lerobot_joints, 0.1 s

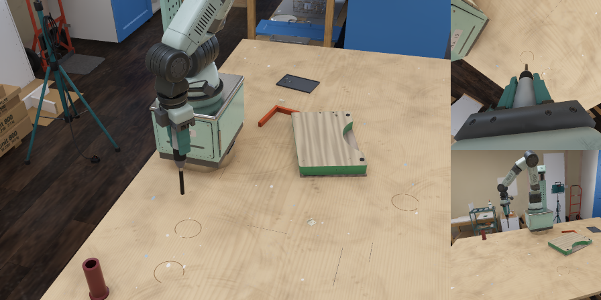R joints 8 29 -80 134 40 51 9, 83 -329 1039, 1 3 -100, 81 -58 -1, 32. Camera 557 -1236 1749, -30 76 -58, 94 34 -5
{"j1.pos": 8.2, "j2.pos": 29.2, "j3.pos": -80.5, "j4.pos": 134.1, "j5.pos": 39.6, "j6.pos": 50.5, "j7.pos": 9.3, "grip.pos": 34}

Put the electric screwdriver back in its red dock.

{"j1.pos": 21.4, "j2.pos": 32.9, "j3.pos": -75.1, "j4.pos": 126.2, "j5.pos": 40.8, "j6.pos": 54.8, "j7.pos": 8.9, "grip.pos": 0}
